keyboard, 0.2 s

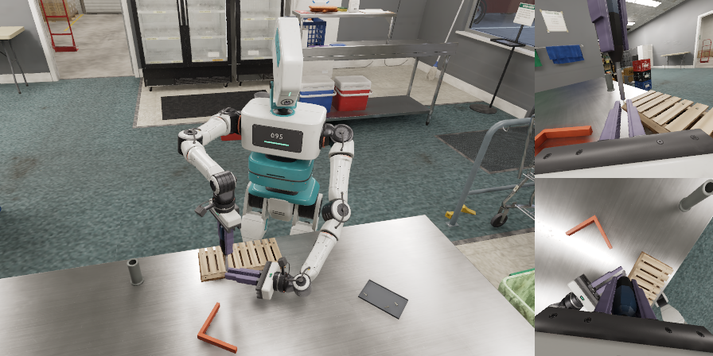R -114 844 858, 0 100 -1, -55 0 83, 30. L -105 968 853, -95 13 28, 28 0 96, 13. Base. Camera 1035, 2 55 83, 100 -3 0

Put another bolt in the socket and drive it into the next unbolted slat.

R> r8 x30
